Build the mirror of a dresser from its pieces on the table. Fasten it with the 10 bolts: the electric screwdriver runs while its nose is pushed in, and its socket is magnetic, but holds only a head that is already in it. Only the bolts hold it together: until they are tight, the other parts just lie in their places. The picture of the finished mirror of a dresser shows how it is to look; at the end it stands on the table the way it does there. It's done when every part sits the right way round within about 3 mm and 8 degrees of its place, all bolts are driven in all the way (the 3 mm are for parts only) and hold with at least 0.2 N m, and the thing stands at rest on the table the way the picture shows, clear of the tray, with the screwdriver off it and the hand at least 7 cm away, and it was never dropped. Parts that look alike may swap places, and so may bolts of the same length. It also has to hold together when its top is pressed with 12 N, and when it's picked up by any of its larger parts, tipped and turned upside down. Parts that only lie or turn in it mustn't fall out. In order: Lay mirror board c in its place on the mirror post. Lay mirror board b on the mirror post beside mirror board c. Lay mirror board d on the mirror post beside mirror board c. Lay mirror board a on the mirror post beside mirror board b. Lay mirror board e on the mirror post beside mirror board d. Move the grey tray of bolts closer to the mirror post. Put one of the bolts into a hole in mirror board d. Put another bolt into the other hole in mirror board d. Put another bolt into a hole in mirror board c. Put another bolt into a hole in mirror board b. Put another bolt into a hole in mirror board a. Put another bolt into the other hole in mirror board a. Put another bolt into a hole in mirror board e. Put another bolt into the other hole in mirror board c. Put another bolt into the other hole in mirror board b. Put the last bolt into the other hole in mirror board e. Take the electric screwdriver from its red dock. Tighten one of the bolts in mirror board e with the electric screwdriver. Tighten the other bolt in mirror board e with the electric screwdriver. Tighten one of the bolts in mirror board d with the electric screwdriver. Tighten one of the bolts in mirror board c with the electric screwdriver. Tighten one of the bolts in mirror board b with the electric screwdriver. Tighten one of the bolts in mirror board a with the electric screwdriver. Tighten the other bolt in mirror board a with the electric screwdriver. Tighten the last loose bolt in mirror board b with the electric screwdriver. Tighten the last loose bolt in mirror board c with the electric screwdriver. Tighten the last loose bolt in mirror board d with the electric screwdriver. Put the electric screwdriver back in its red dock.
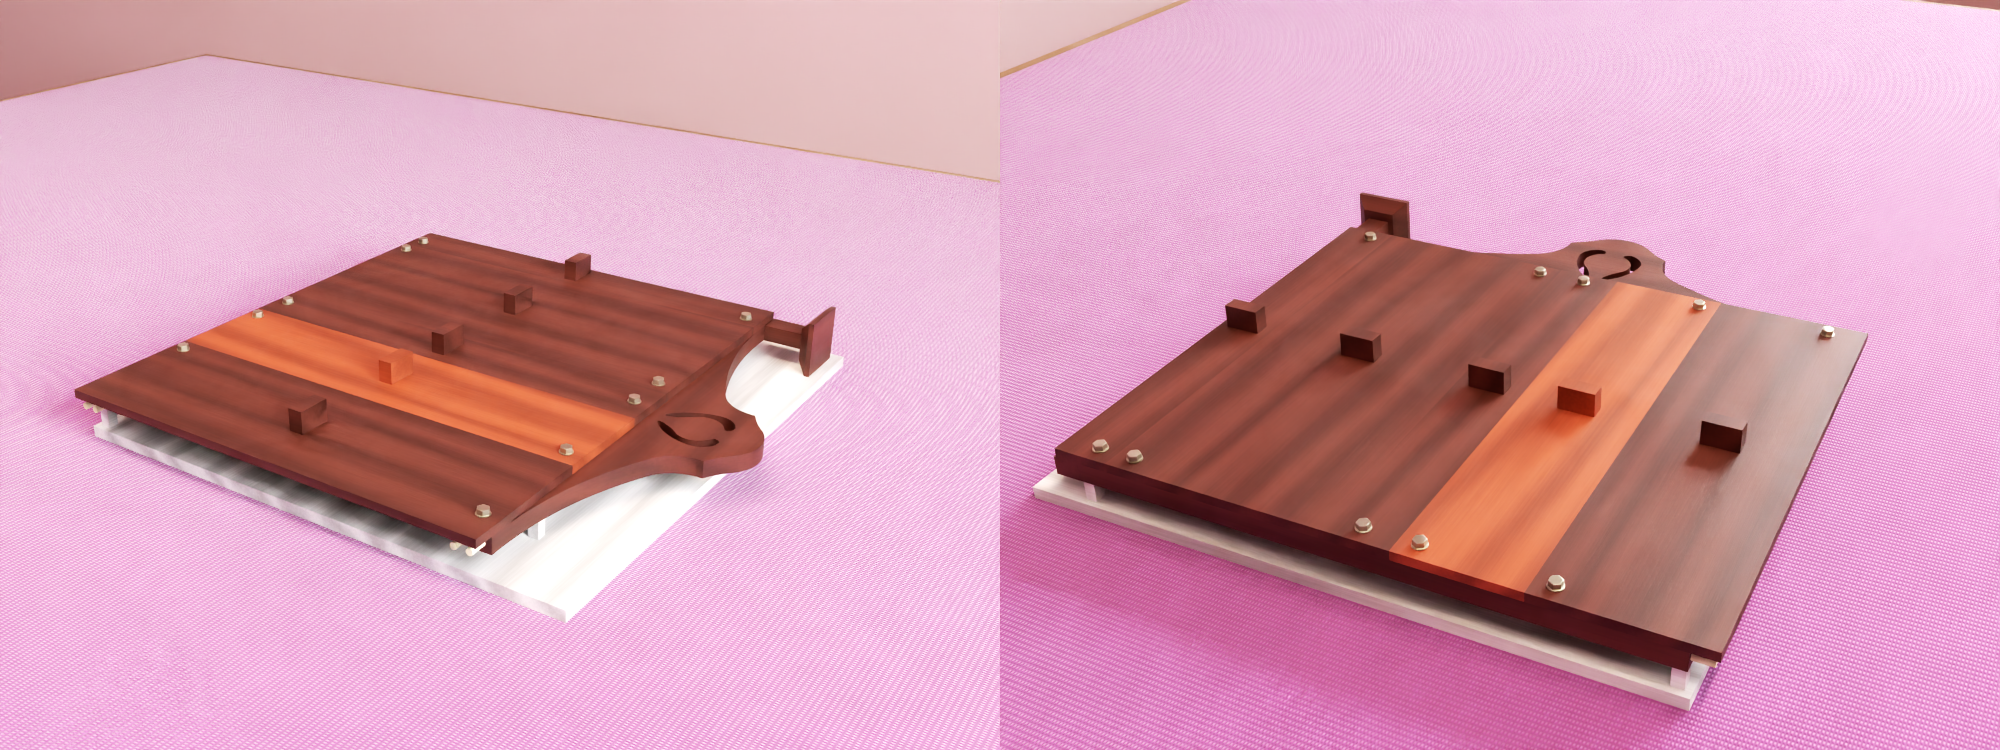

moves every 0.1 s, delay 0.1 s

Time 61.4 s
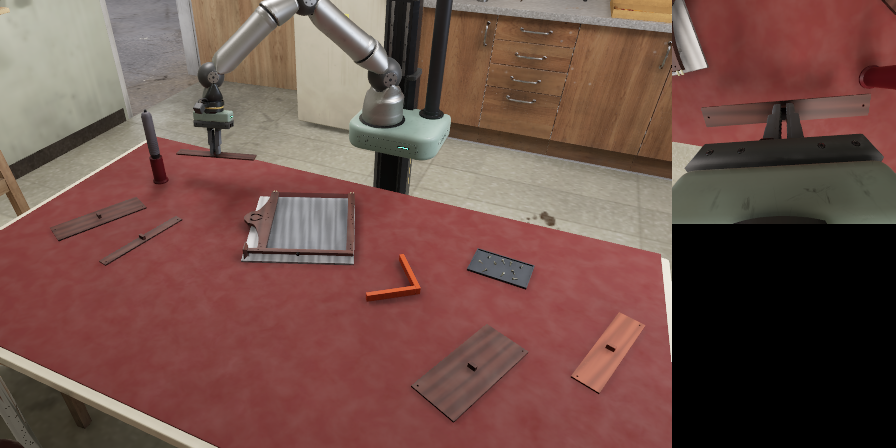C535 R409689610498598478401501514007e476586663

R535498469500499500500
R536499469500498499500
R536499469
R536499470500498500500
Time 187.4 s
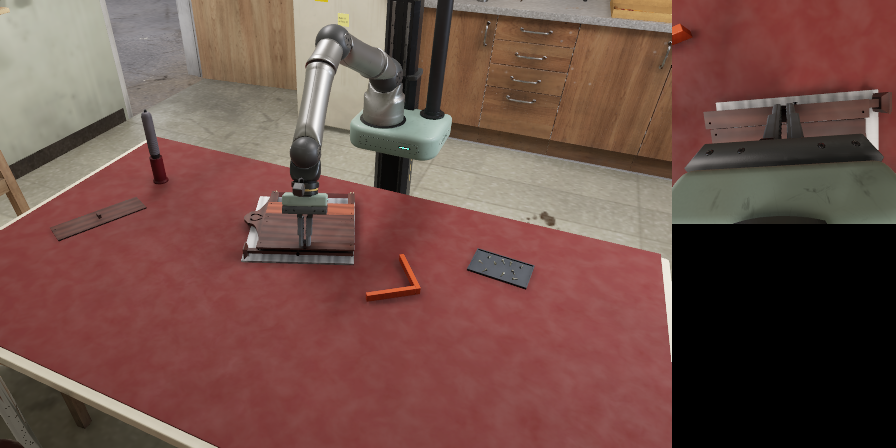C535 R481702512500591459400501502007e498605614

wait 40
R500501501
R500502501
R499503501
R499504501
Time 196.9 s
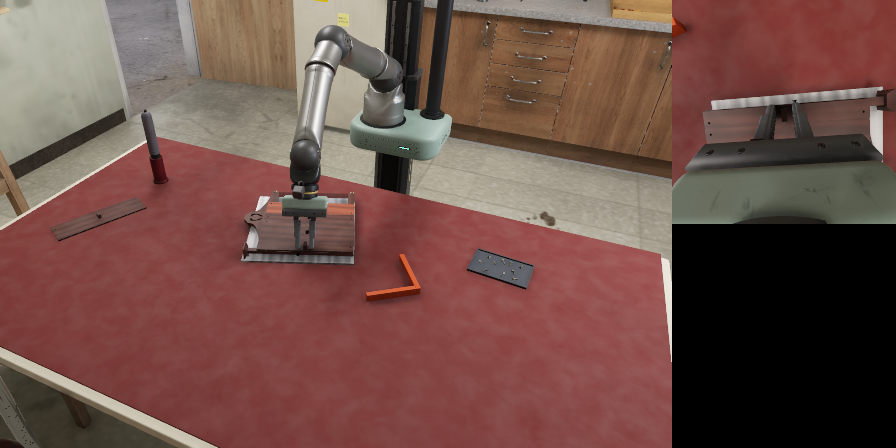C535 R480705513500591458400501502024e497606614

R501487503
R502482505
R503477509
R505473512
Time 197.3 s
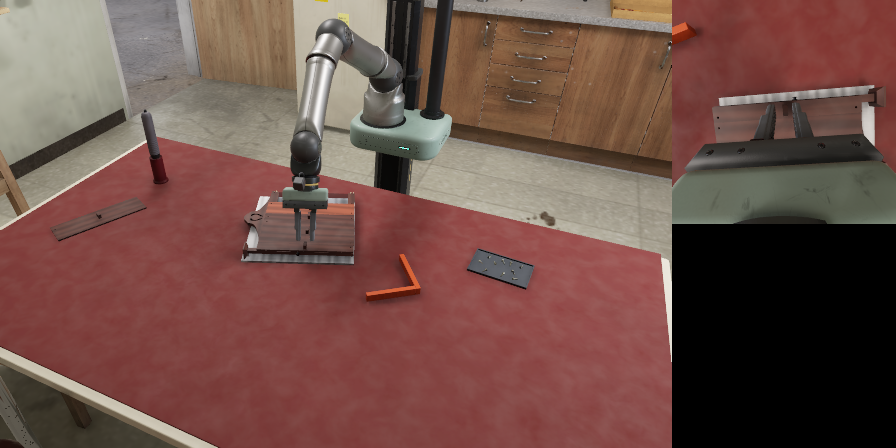C535 R481698515500591458400501502024e498602616

R506473514
R505477514
R503483511
R502489507
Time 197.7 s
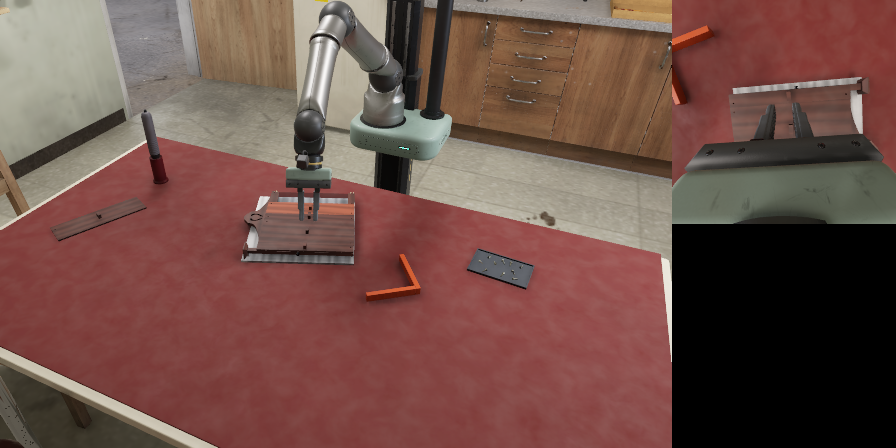C535 R483687521499591458400500502024e500592623

hold
hold
hold
R500500500
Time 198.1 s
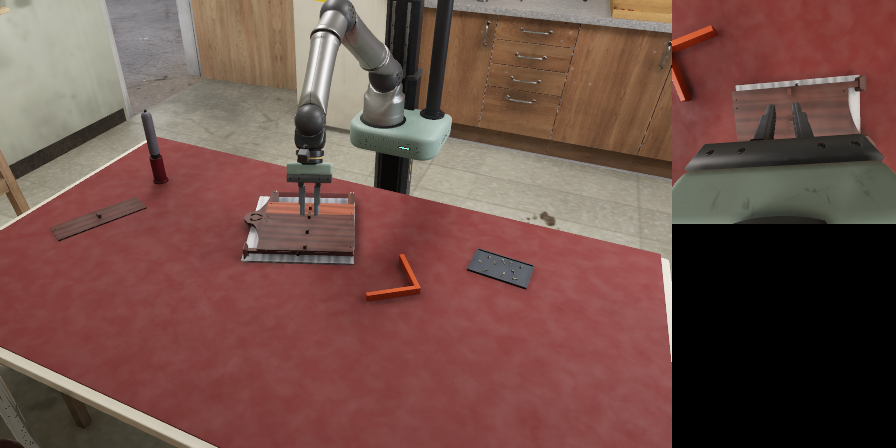C535 R484685522500591458400501502024e501590625

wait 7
R492501499499502500500
R468503497497508499500
R433505496494517499500e485514497
R401504499490525501500
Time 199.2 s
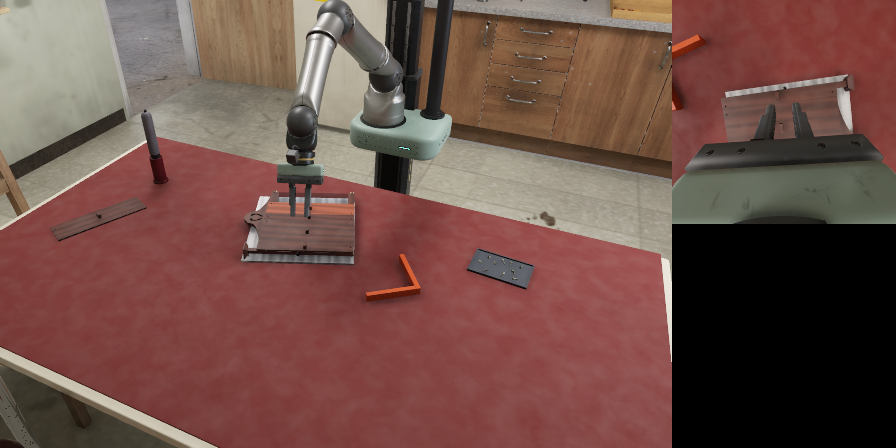C535 R473686521496590456401502511024e499591625

R383501506488528504500e479522497
R378496516487527506500e480522497
R393492520488523507500
R421491519491517507500e487515499
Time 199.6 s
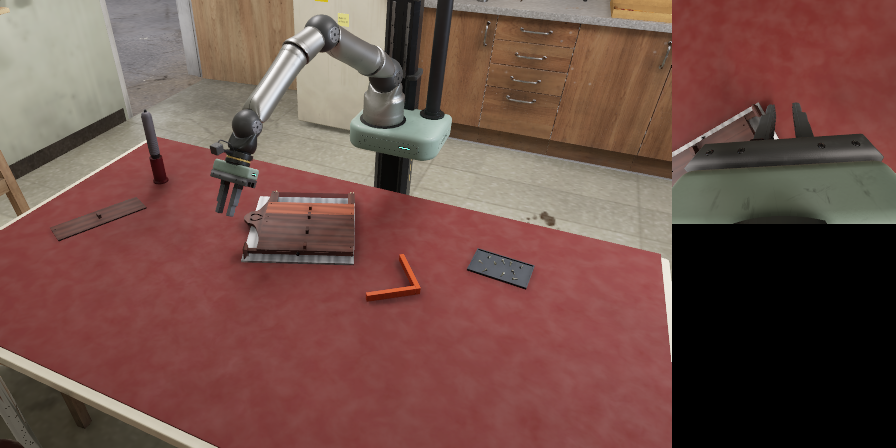C535 R429687524475581448411501545024e489601623

R457494512495510505500
R486496504
hold
hold
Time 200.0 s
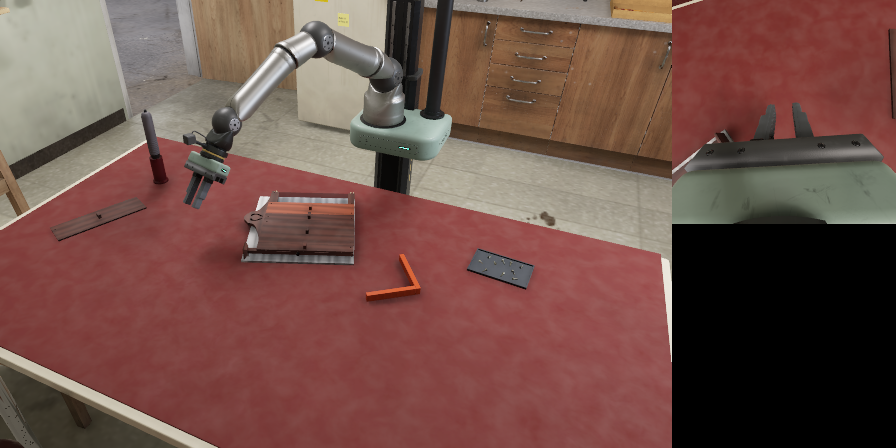C535 R406684530461575447420500560024e486605623

hold
hold
B500493500
B500480500
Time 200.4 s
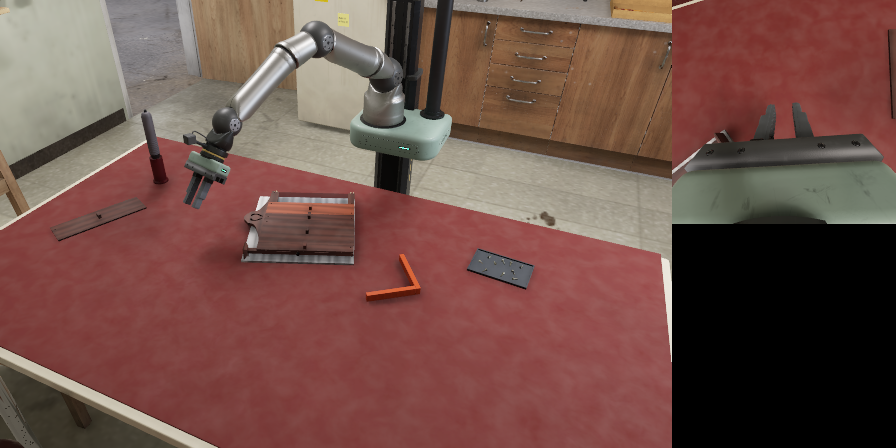C535 R406684530460575447420500560024e486605623

B500467500
B500456500
B500447501
B500442501
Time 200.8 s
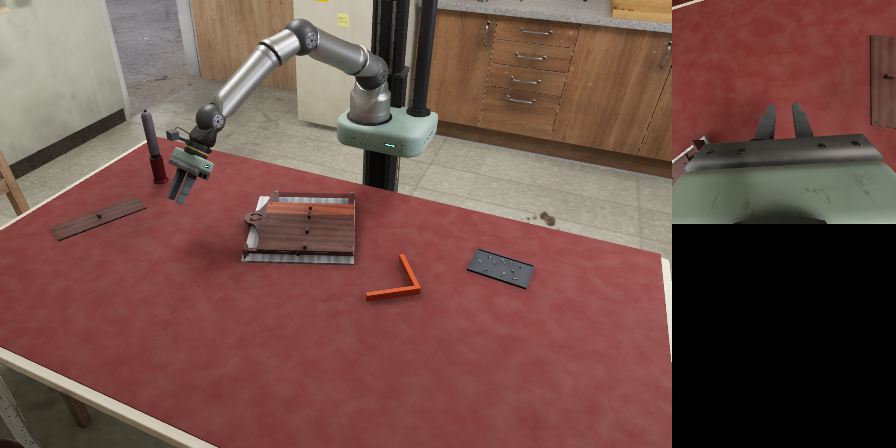C535 R392684537460575447420500560024e474605629

B500440500
B500442500
B499447500
B499455500
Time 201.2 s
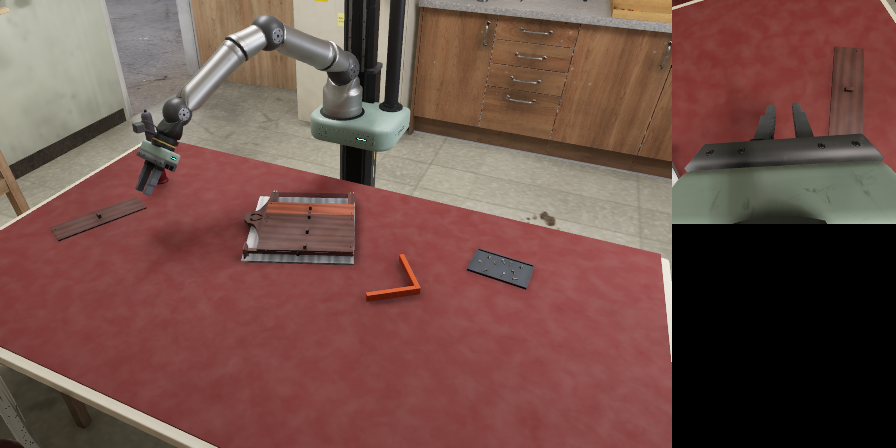C535 R367684548461575447420500560024e450605640

B501465500
B501477500
B499491500
hold
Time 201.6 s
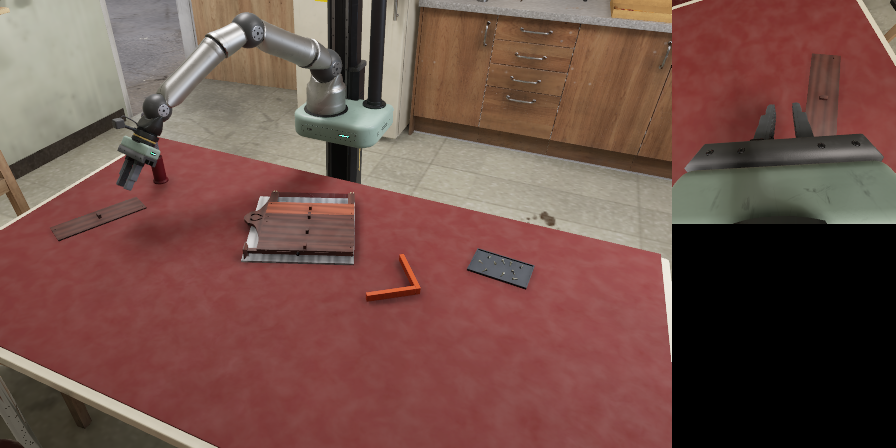C535 R355684553461575447420500559024e435605647

hold
hold
hold
hold
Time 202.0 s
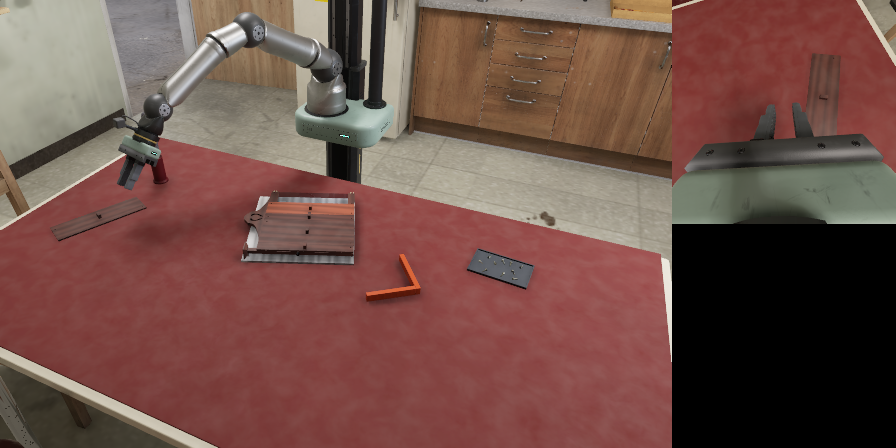C535 R356684553460575447420500559024e435605647

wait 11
R499501500500500500504
R495503500500501500500
R489507501499503501500
R480513502498505502500
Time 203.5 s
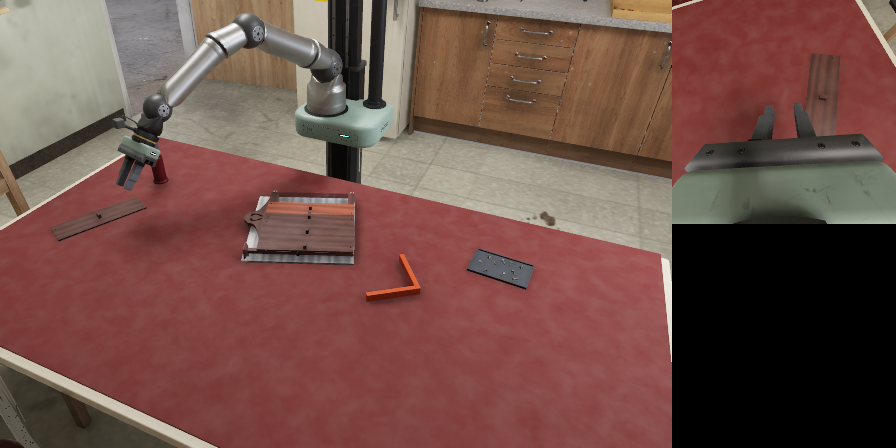C535 R354685553460575447420500560028e434606647

R472518503497506502505
R466523504497507502500
R463524505497508503504
R465525505497508503500
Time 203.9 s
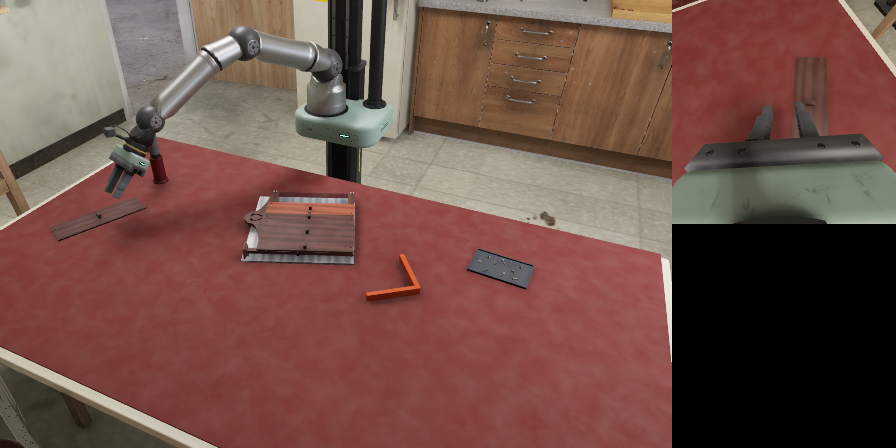C535 R343692555453572448426500567033e430616644

R470524505498507503500
R478520504498505502500
R488516502499503501500
R494511501
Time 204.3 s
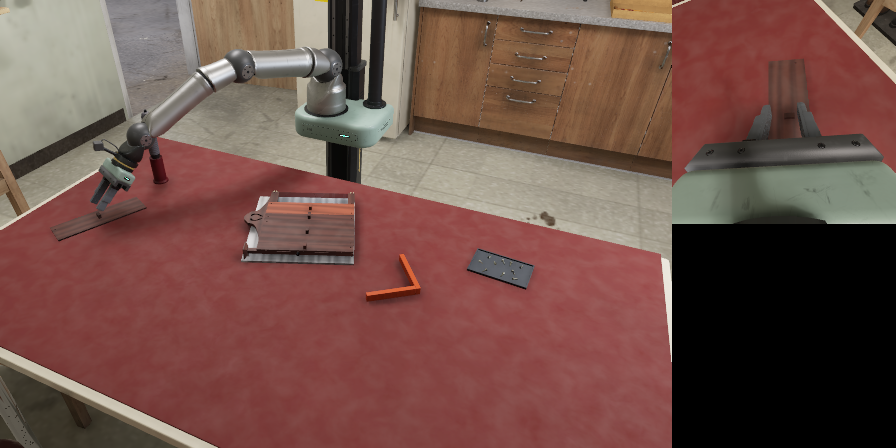C535 R329703557446568451433500574037e426631642

R499508499500500501504
hold
R501501501500500500500
R500500500500500500497
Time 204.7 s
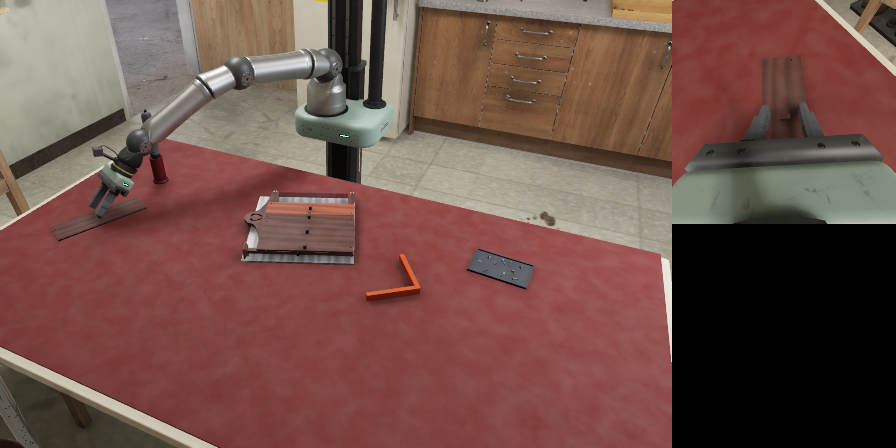C535 R328706557444568452434499575041e425635641

hold
R500500500
hold
hold
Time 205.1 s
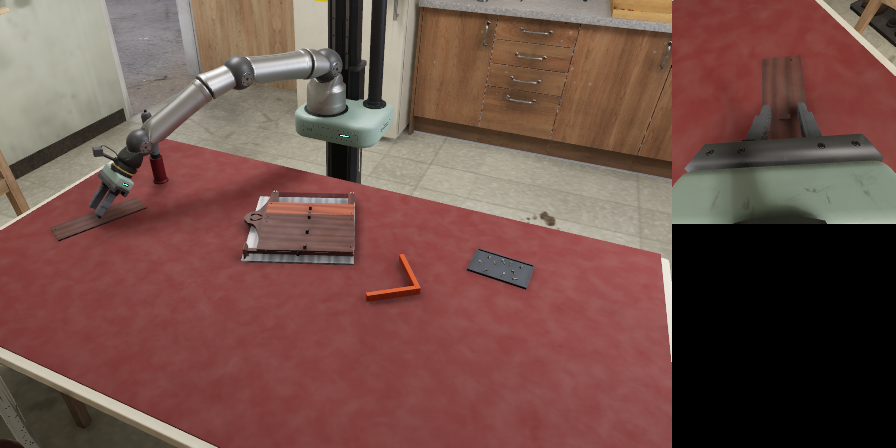C535 R328706557444568452434499575038e425635641

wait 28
R500501500
R500504500
R500507500
R500508500
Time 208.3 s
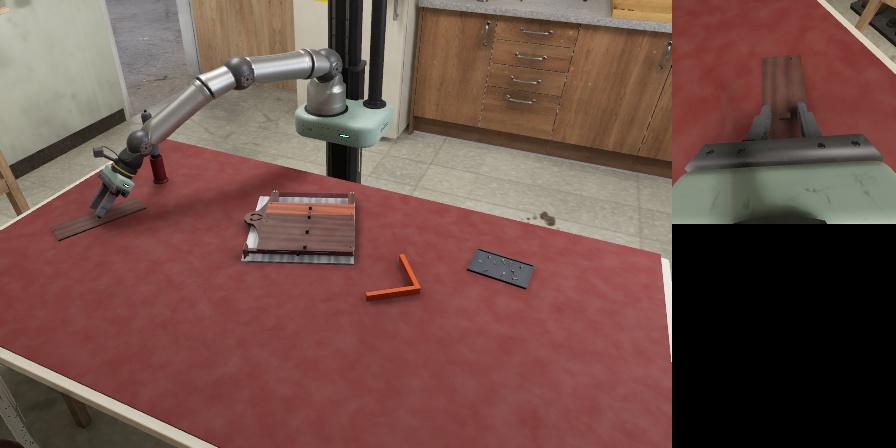C535 R328708557444568452434499575038e425635641

R500507500
R500504500
hold
R501500500500500499462
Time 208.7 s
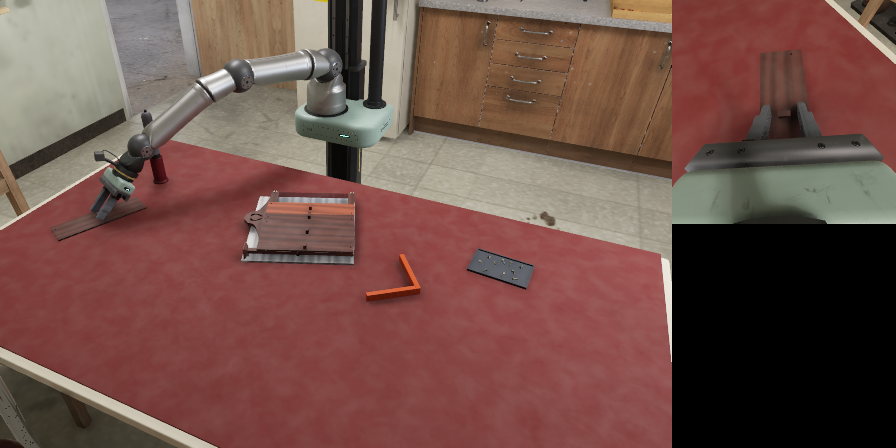C535 R328710557444568452434499575038e425637641

hold
hold
hold
hold
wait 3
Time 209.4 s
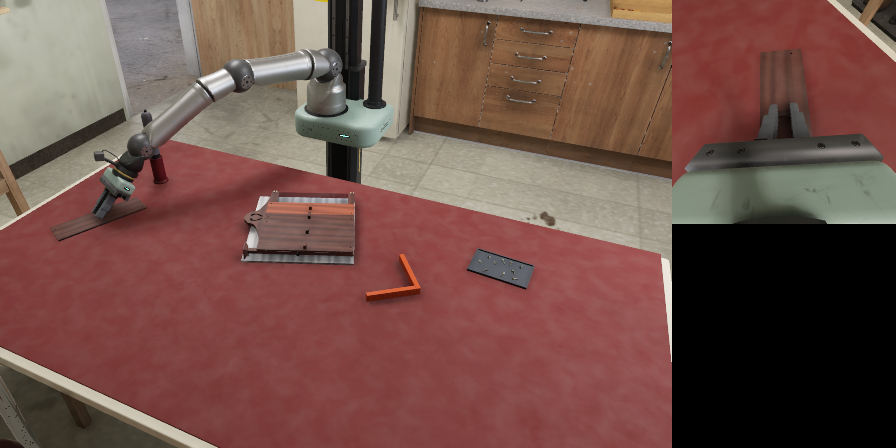C535 R328710557445568452434500575017e425637641

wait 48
R500499500
R500497500
R500493500
R501487500
R503482500500501500500
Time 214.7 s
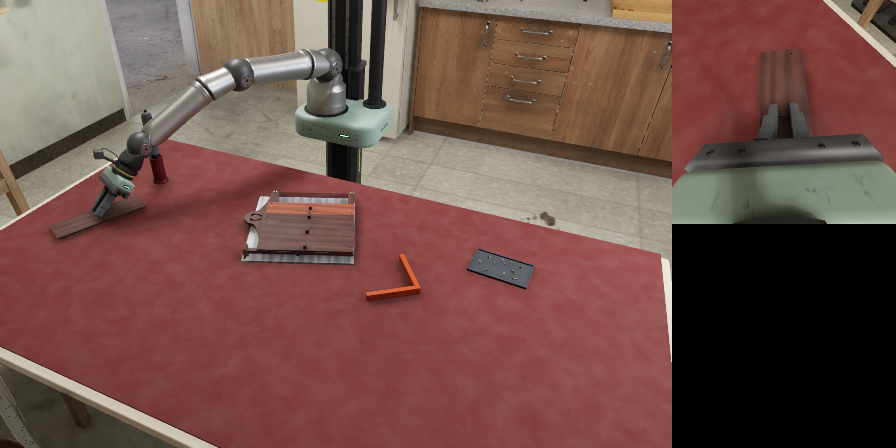C535 R328708557445568452434500575017e425636641

R509480501500502500500
R517479502500503500500
R528481504500504500500
R537484506500505500500
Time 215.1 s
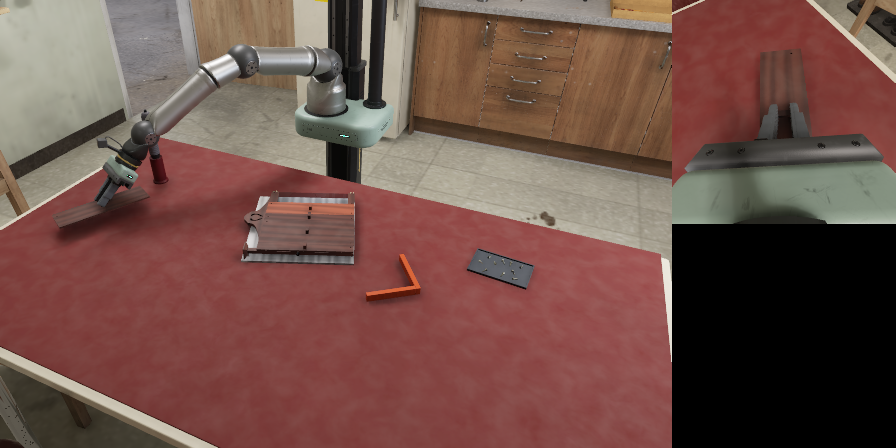C535 R334699557443568453436500577017e429626640

R542485508500506500500
R543485508500507500500
R544486508501507500500
R545487508501507500500
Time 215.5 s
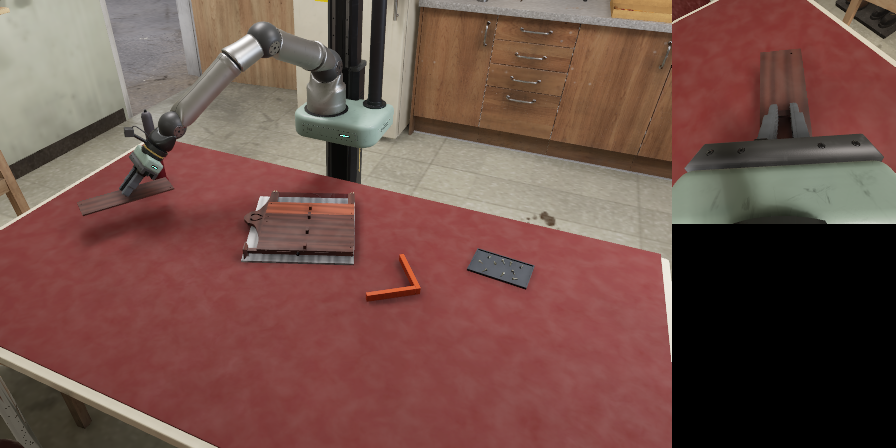C535 R353692560439568458444500583017e447609635

R546489507500507500500
R547493507500507500500
R547496506500507500500
R548498506501507500500
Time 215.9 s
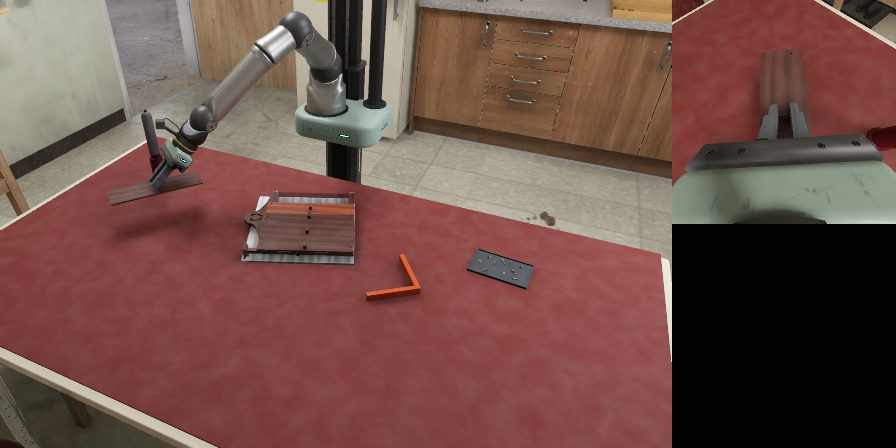C535 R373688563435568464452500588017e471600630

R548499506501507500500
R549498506500507500500
R548498506500507500500
R547497507501506500500
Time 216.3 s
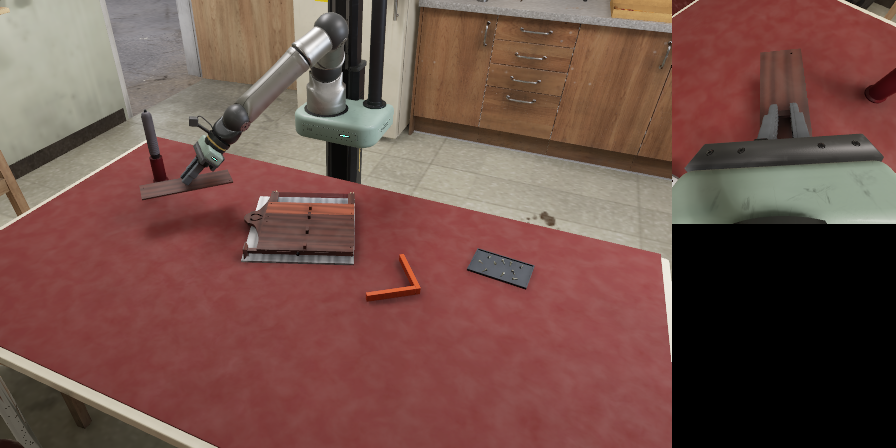C535 R394687566432568471462501592017e496600628

R547498507501506500500
R547499508500507500500
R548500508500507500500
R549500508501507500500
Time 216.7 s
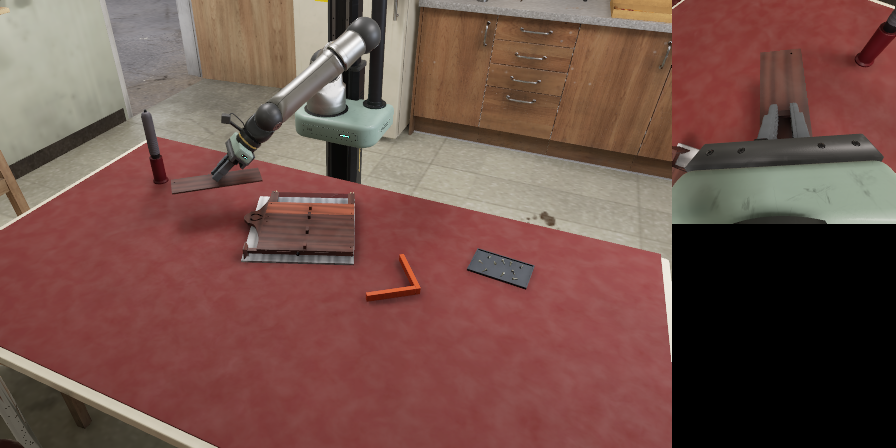C535 R415686569430568478471501596017e519604630

R548499507501507500500
R547499506500507500500
R546501506500507500500
R546503505500507500500
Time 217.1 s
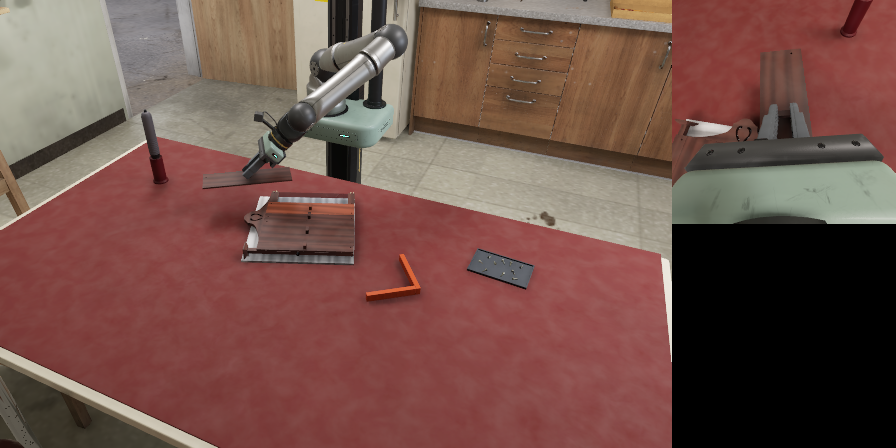C535 R436685572428568486481500598017e539610637

R546506506500506500500
R546509507501506500500
R546510507501507500500
R547511507500507500500e526522518
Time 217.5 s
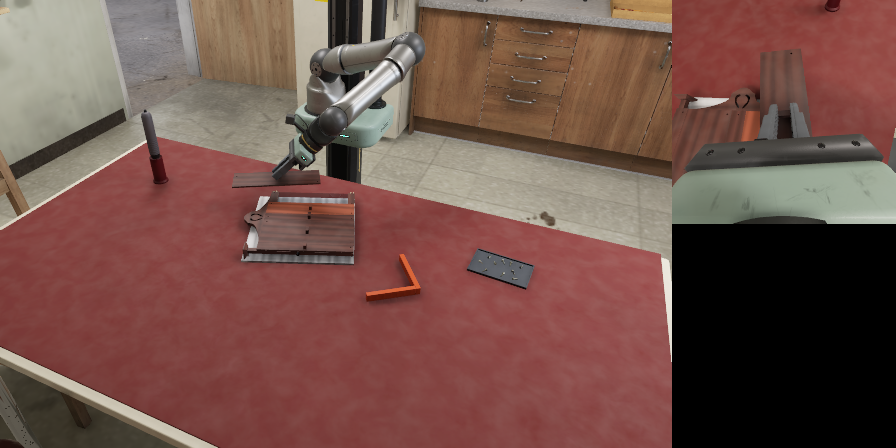C535 R457688575427568493491500600017e554618644

R544511507500506500500
R539512506500505500500
R530514503500504499500
R523515500500503500500
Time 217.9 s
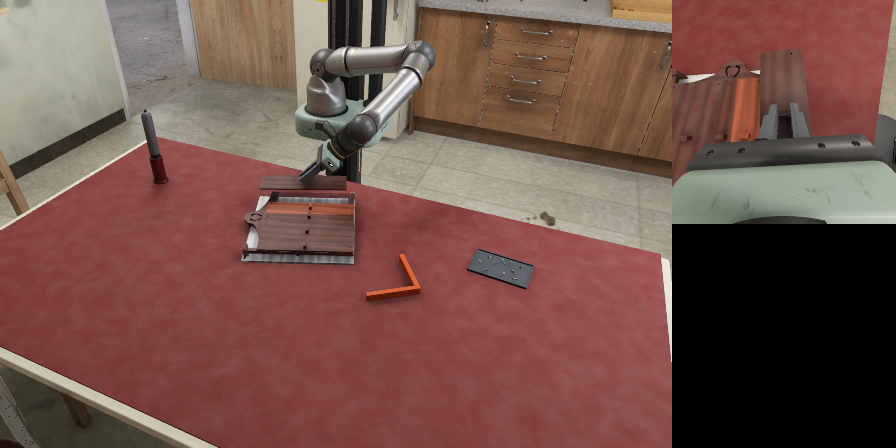C535 R475694578427568500500500600017e564627652

R512514497500502500500
R504514496
R499511497
R500507497
